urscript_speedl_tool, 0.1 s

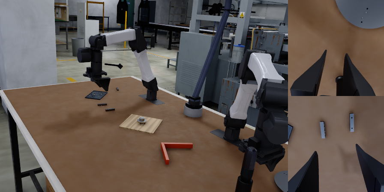R -191 411 1360, -1 100 0, 56 1 -83, 75. L 416 440 720, 3 100 6, 46 4 -89, 36. Camera 531, 2 31 95, 100 -6 0

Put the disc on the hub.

speedl(in_tool([0.000, 0.000, 0.000, 0.00, 0.00, 0.00]), a=5) # right
rq_move(0) # right
speedl(in_tool([0.176, 0.098, 0.027, 0.04, -0.02, 0.13]), a=5) # left
rq_move(145) # left
